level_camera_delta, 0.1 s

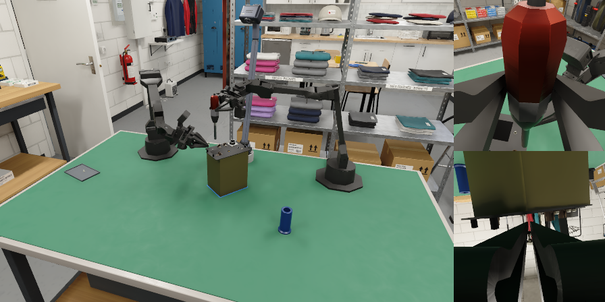R -85 543 1126, 94 30 -17, 19 -5 98, 2. L -48 394 1150, -72 30 -63, -66 1 75, 33. Camera 1507, 0 45 89, 100 0 0

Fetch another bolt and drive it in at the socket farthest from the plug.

R501508499500501499498 L484486493500499501490
